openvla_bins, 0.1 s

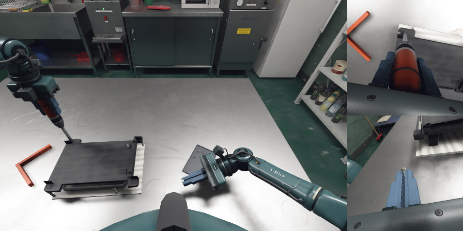R 42 223 563, -93 36 0, -26 -67 70, 2. L -418 -16 567, 0 72 70, 100 -2 2, 34. Base. Head 0 44. Camera 1386, 0 -72 -69

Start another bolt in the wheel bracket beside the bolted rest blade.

128 128 128 128 128 128 10 128 128 128 129 125 126 56 128 128 128 128 128
